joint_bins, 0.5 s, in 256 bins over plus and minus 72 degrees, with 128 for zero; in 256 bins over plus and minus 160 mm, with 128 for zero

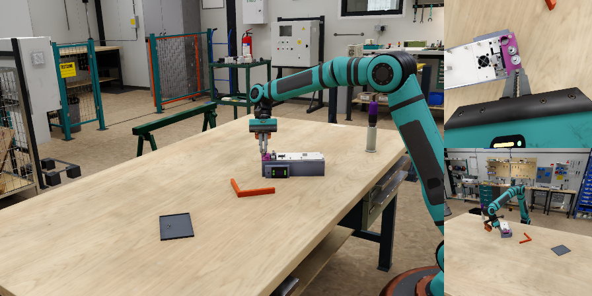R joints 20 23 85 19 91 45, 783 -189 841, -17 42 -89, 93 38 0, 6. Base. Camera 190 1312 1361, 44 -85 -30, -89 -45 -5

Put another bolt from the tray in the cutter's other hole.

128 128 128 128 128 129 49 128 128 128
